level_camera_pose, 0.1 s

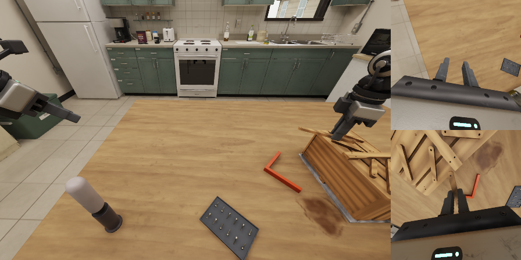R 440 287 336, 0 100 0, -48 0 -88, 10. L -327 199 310, 30 82 49, 85 0 -52, 32. Base. Camera 489, 0 62 78, 100 0 0
R610572334500600500452500412010 L418550328530582549585500448032 B500500500

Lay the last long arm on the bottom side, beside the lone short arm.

R622572335500600500442500418000
